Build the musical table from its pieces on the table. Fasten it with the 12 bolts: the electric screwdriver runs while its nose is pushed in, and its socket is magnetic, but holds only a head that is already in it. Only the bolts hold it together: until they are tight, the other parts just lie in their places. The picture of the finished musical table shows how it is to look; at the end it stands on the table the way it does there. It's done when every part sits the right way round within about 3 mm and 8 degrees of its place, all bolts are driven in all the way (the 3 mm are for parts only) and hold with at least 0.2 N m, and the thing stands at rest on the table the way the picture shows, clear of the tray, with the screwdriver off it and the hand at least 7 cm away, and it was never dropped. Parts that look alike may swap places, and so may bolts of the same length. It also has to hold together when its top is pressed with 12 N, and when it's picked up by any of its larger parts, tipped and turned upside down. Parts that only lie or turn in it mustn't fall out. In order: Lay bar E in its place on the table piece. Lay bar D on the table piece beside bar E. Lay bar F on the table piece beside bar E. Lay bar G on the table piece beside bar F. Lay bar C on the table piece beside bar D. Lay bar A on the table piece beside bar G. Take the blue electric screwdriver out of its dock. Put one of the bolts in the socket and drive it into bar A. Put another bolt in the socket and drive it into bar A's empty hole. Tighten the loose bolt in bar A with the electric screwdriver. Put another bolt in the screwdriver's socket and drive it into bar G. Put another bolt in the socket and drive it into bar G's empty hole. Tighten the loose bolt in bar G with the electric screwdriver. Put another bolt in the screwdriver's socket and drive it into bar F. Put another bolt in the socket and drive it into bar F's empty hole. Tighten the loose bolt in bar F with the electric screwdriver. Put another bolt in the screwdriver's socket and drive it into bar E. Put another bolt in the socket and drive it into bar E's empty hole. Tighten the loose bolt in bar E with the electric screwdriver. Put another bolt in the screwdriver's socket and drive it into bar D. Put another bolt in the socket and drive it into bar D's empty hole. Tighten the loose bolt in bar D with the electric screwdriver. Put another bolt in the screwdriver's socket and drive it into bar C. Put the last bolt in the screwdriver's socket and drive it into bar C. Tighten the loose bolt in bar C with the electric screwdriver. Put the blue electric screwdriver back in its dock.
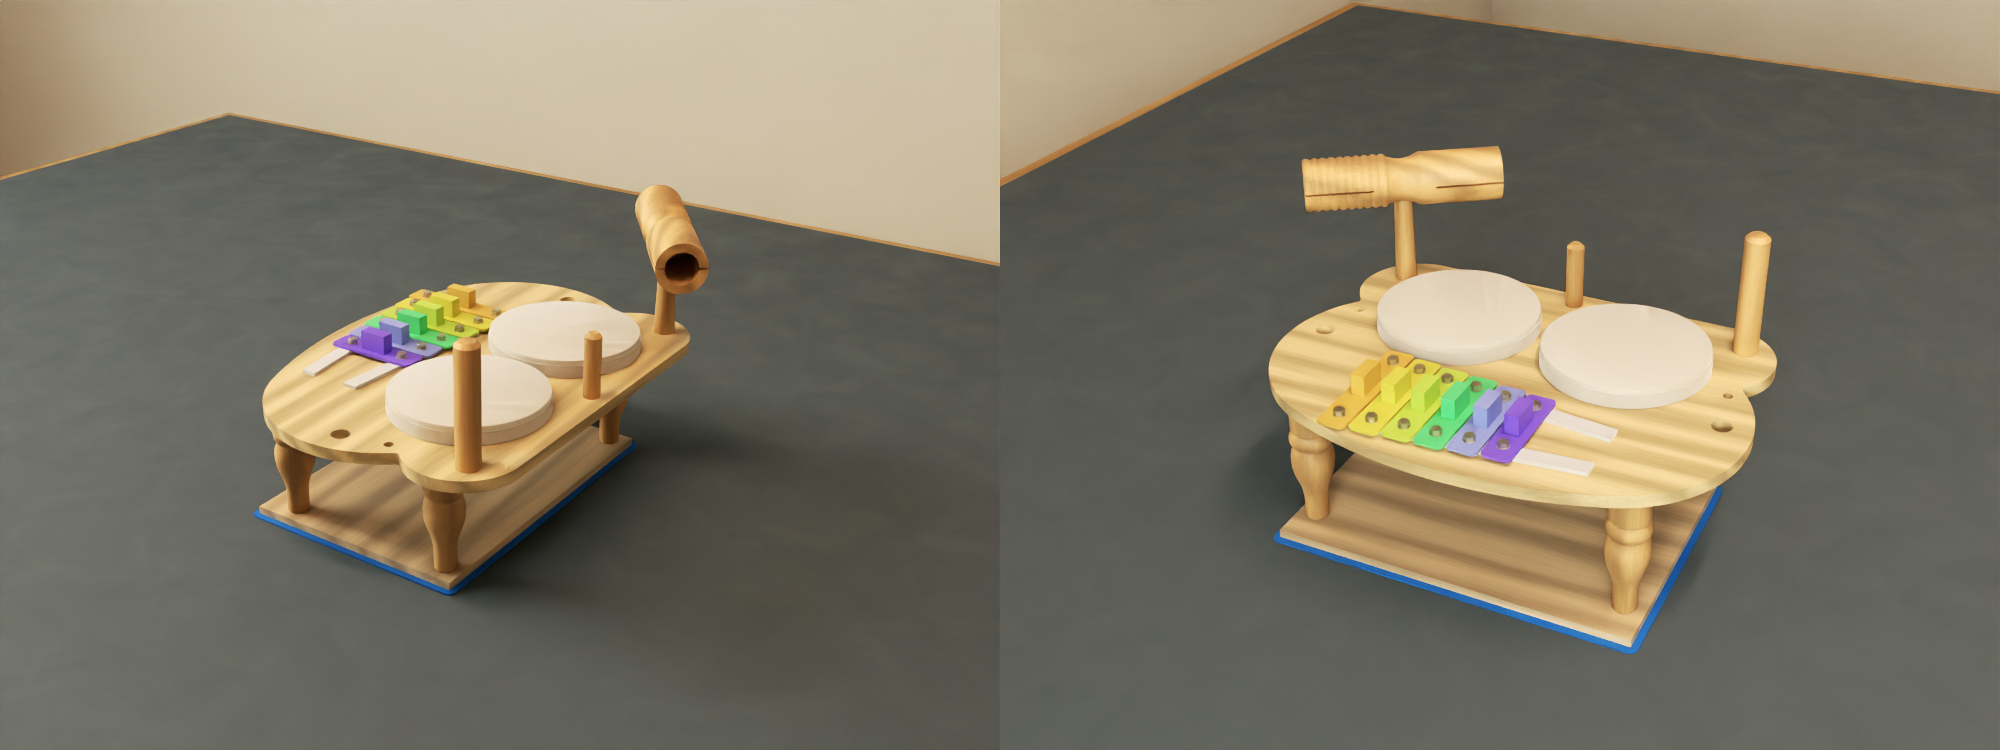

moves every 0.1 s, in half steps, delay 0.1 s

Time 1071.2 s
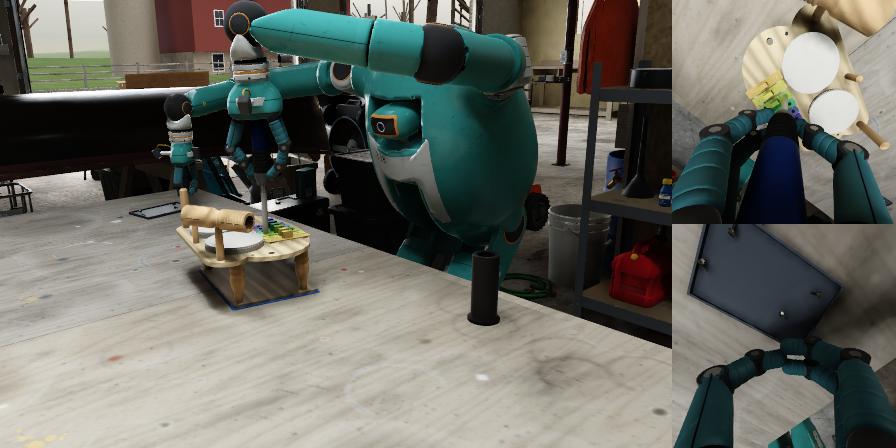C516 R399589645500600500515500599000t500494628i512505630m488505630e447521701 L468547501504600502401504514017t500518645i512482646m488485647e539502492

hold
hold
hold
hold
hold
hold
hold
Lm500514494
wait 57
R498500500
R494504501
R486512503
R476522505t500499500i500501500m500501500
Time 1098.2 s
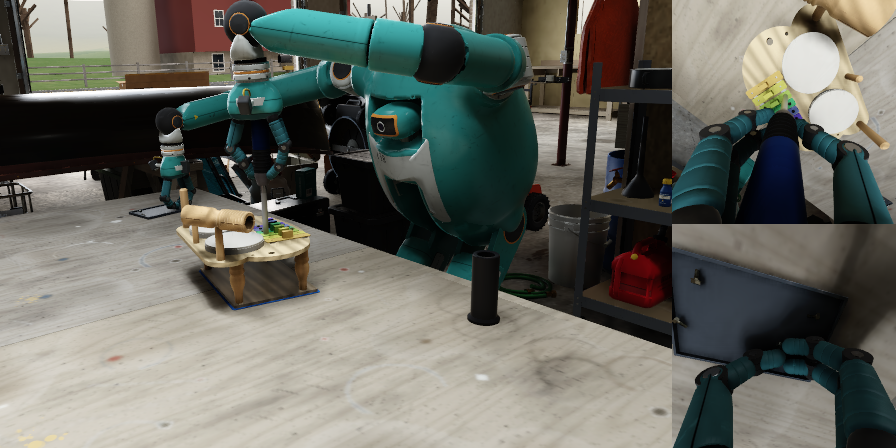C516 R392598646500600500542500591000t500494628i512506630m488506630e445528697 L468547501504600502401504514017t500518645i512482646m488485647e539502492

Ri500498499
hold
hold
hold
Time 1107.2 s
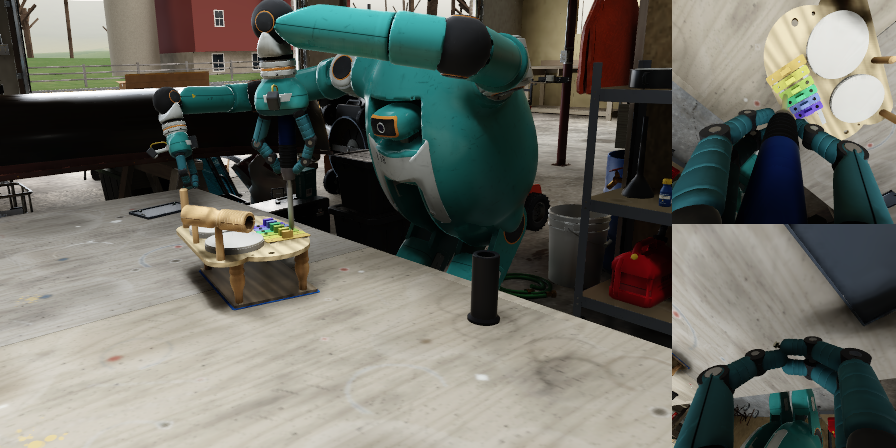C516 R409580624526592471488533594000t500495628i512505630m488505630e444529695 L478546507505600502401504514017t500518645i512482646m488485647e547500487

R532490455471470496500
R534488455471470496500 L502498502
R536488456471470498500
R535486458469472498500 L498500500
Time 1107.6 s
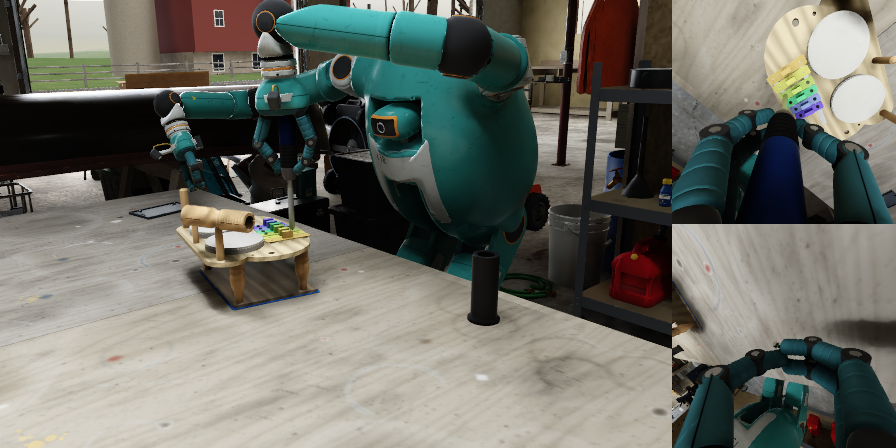C516 R417578613537584460468552579000t500495628i512505630m488505630e444535692 L479546507505600502401504514017t500518645i512482646m488485647e548500487

R533486459467474498500
R532490457467474500500 L498500498
R534490457467474500500
R534488457465476501500 L502500498
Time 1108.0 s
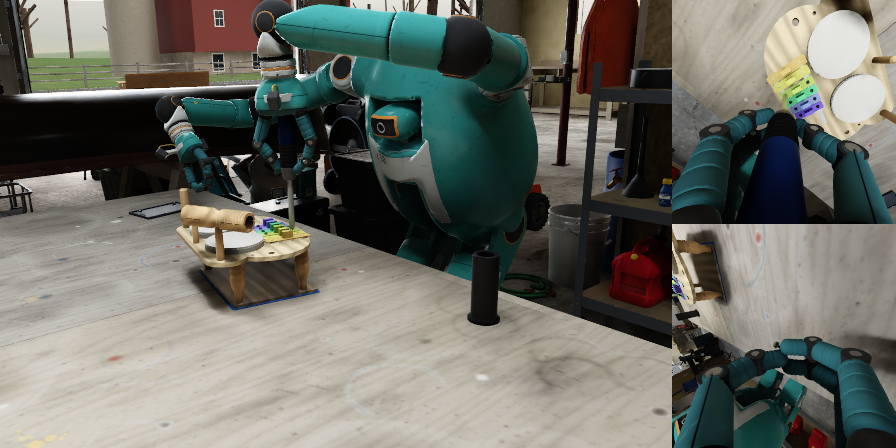C516 R424575604546573449454569556000t500495628i512505630m488505630e445542689 L478546507505600502401504514017t500518645i512482646m488485647e547500487

R532486455464478503500 L504502497
R530488455464478503500 L502504500
R530488455464480503500 L502508500
R530486455462482505500 L500514500e502498500
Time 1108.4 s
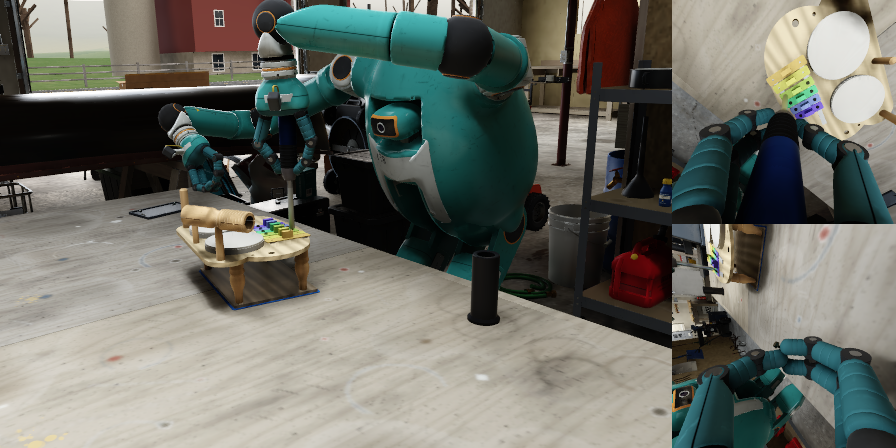C516 R432571592556557439444580524000t500495628i512505630m488505630e447550684 L479547507504600502401504514017t500518645i512482646m488485647e548500487

R532484455462482505500 L500514500
R534488457462482505500e518544468
R534490457461484508500 L500510498
R535490458463488507500
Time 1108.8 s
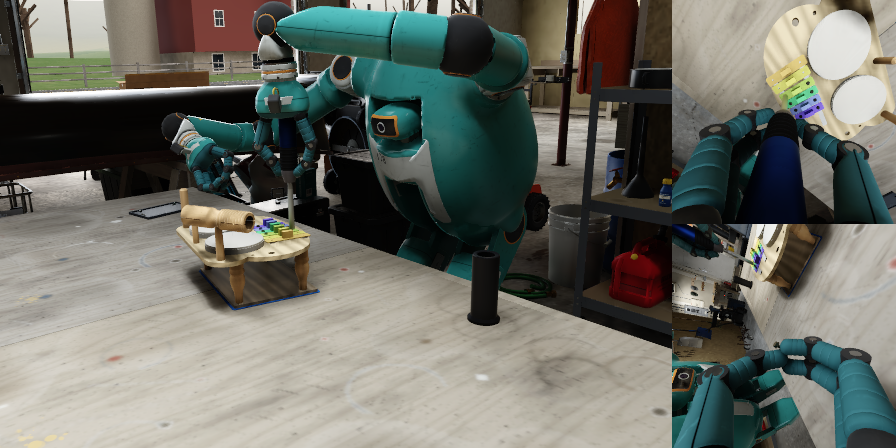C516 R439568584561543434440580496000t500495628i512505630m488505630e450559678 L478547507504600502401504514017t500518645i512482646m488485647e548499487

R531490461467490507500 L500510500
R526494464474492505500
R520498469486496503500
R518502478
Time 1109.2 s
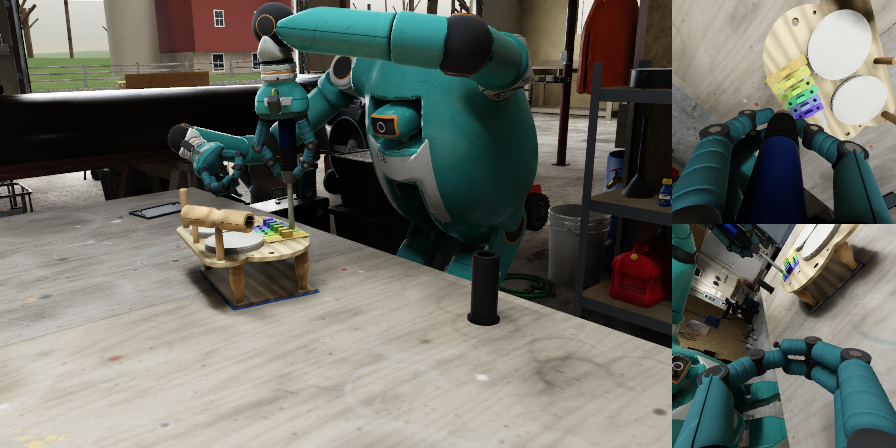C516 R445566575564531430437574475000t500495628i512505630m488505630e453565673 L478548507504600502401504514017t500518645i512482646m488485647e548499487

R515506485498500500500
R514508487 L502508498
R512506487
R506504491
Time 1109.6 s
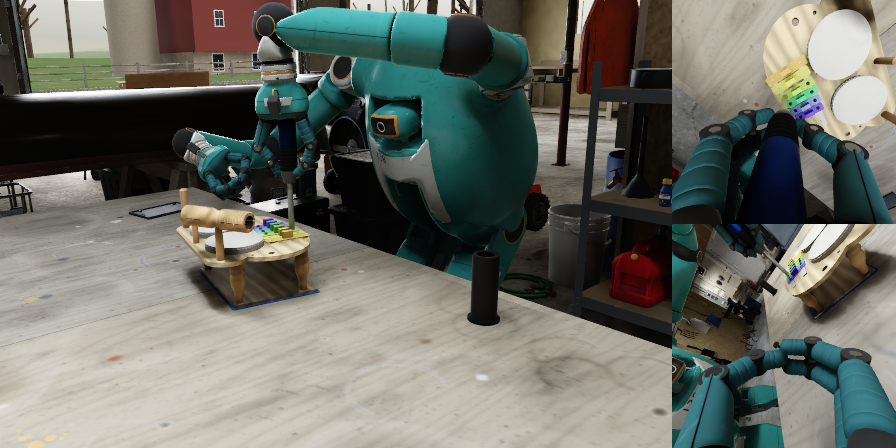C516 R449567572564530430437573473000t500495628i512505630m488505630e454566671 L478548507504600502401504514017t500518645i512482646m488485647e548499487

R503502495 L500508500
Lt500474487
Lt500474486
hold
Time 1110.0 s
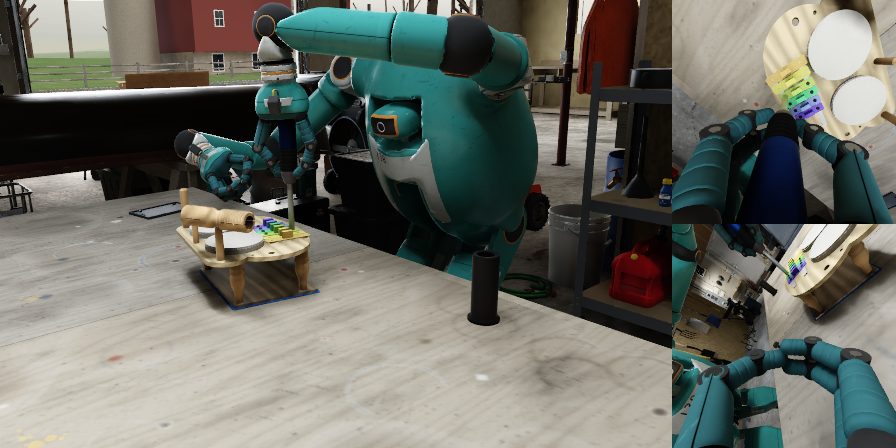C516 R449568571564530430437573473000t500495628i512505630m488505630e455566671 L478548507504600502401504514017t500518645i512482646m488485647e548499487

hold
hold
hold
hold
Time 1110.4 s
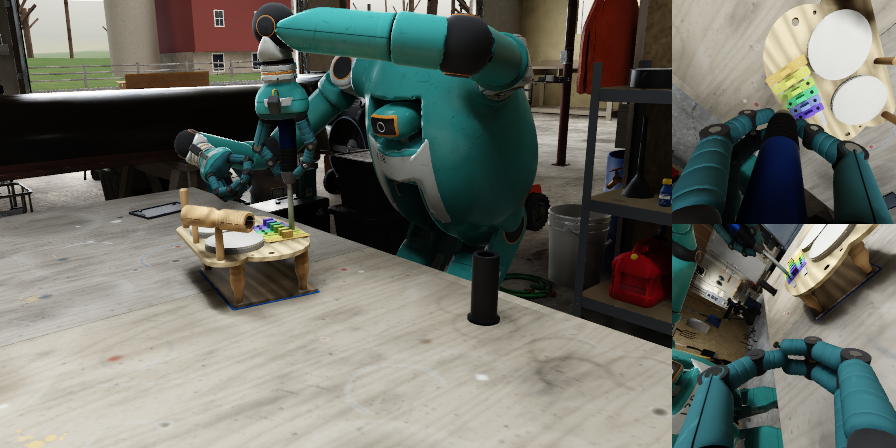C516 R449568571564530430437573473000t500495628i512505630m488505630e455566671 L478548507504600502401504514017t500518645i512482646m488485647e548499487

hold
L500504498
L500500498
R500500498 L500498500
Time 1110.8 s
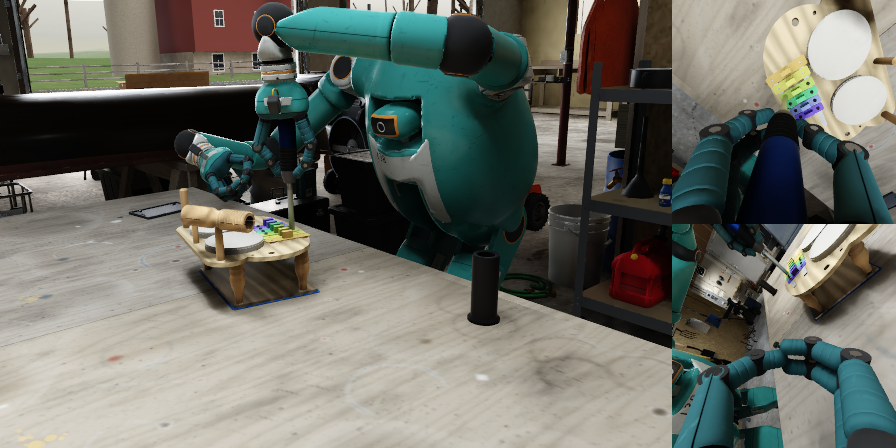C516 R449568571564530430437573473000t500495628i512505630m488505630e455566671 L478547507505600502401504514017t500518645i512482646m488485647e548499487

L500500500
L500500500
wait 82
L500492500
L498482500500500502500
L497462507505500505500
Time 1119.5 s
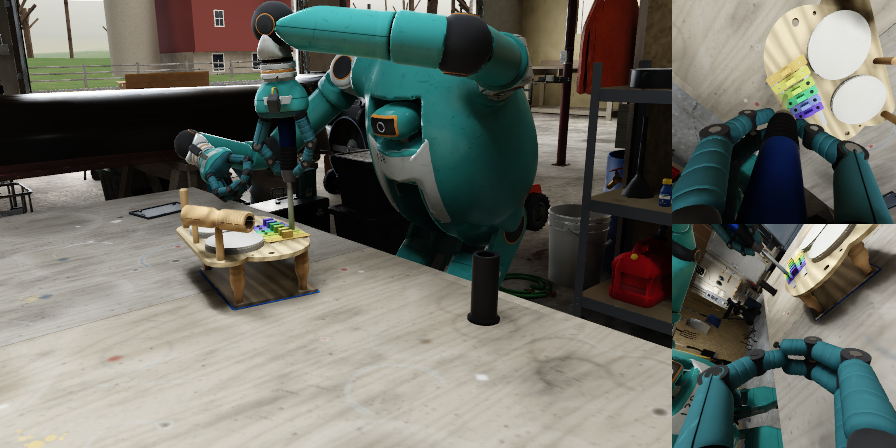C516 R449568571564530430437573474000t500495628i512505630m488505630e455566671 L478547507505600503401504514017t500518645i512482646m488485647e548499487

L495450517507500507500
L487458537510500508500
L479474559513500512500
L474488573515500513500
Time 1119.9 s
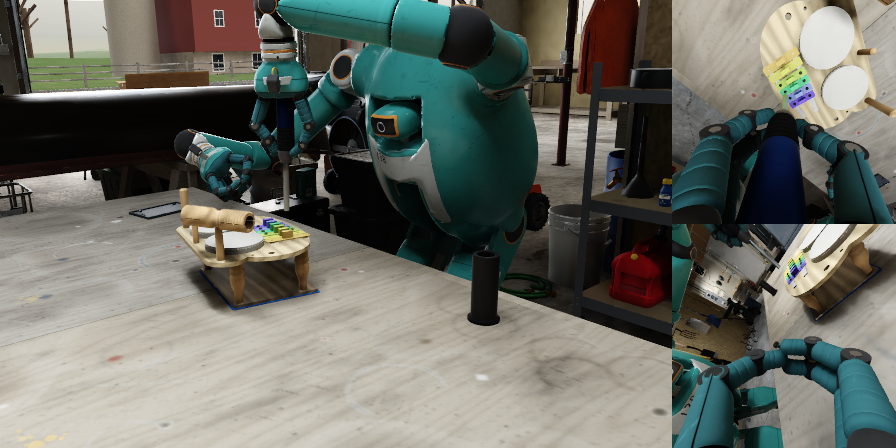C516 R449568571564530430437573473000t500495628i512505630m488505630e455566671 L475538515497599510401496514017t500518645i512482646m488485647e547496488

L470492575515500513500
L470494575515500513500
L470494575515500513500
L470496577515500513500
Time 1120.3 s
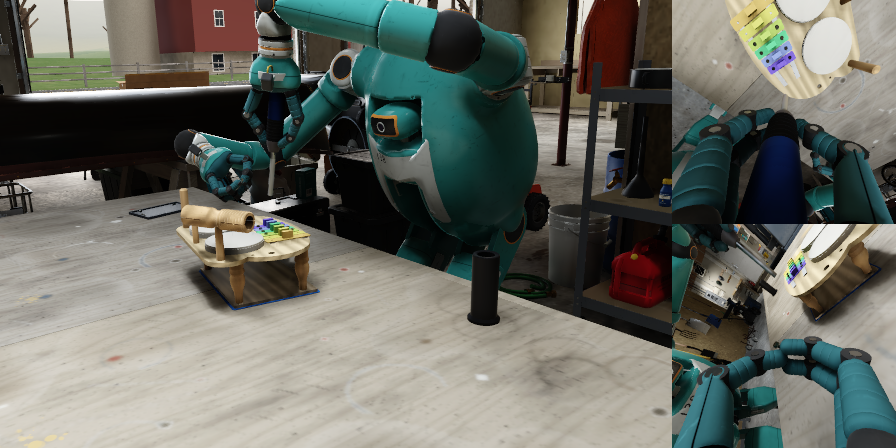C516 R449568571564530430437573473000t500495628i512505630m488505630e455566671 L470537529489597520402486513017t500518645i512482646m488485647e542499490

L471494579513500514500
L470492577513500514500
L470492577515502513500
L471496571514500511500
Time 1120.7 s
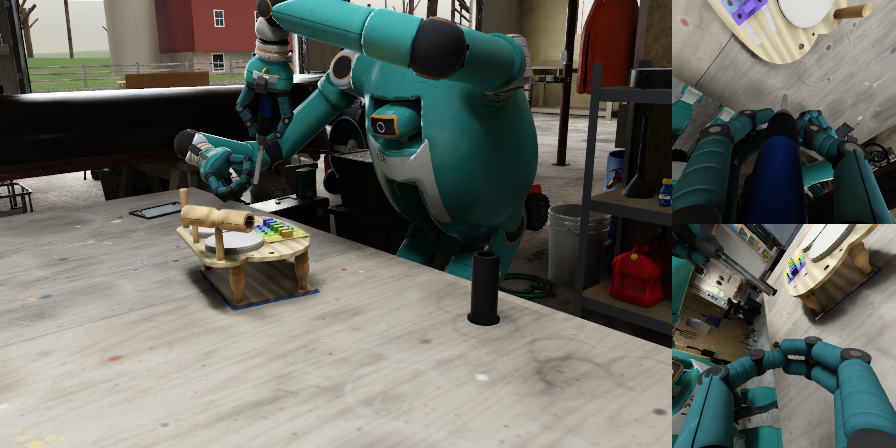C516 R449568571564530430437573473000t500495628i512505630m488505630e455566671 L463535547479593530404475511017t500518645i512482646m488485647e536501494

L474502564512500510500
L481508547508500509500
L487512527
L494510511
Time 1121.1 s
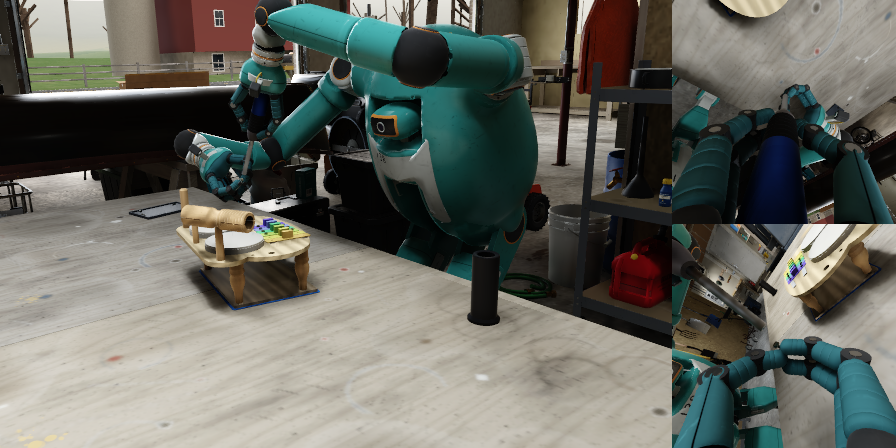C516 R449568571564530430437573473000t500495628i512505630m488505630e455566671 L457536559473589536406468509017t500518645i512482646m488485647e532504497

L497506505502500502500
hold
hold
hold
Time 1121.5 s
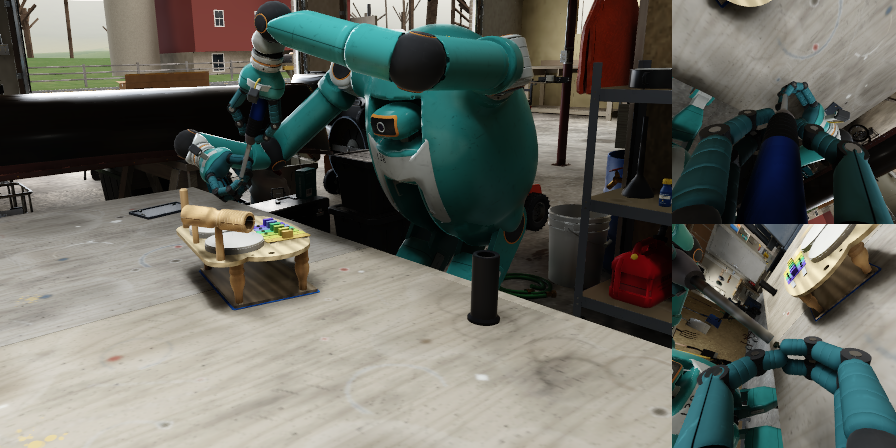C516 R449568571564530430437573473000t500495628i512505630m488505630e455566671 L457538560472588537406467509017t500518645i512482646m488485647e532505497

hold
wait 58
L500500500500498498500
L500502502503488495500
L501504504508474490500
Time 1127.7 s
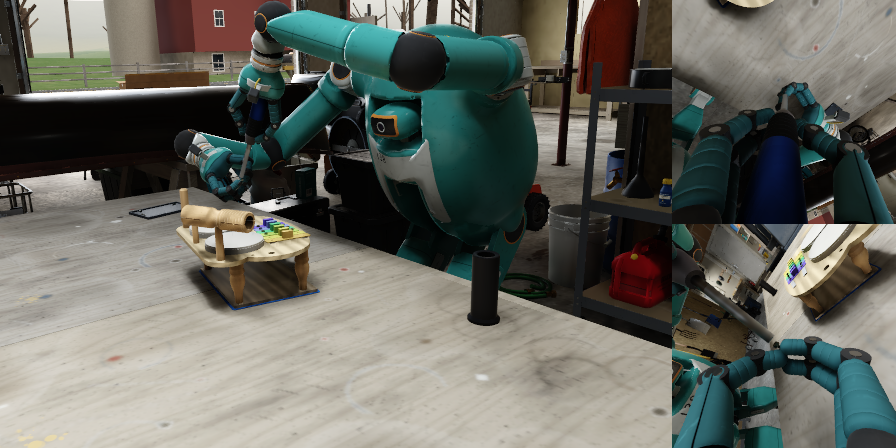C516 R449568571564530430437573473000t500495628i512505630m488505630e455566671 L457538561472589537405468505017t500518645i512482646m488485647e532505497

L501504504512468487500
L498504502512468487500
L498504500512466487500
L498504500512466487500
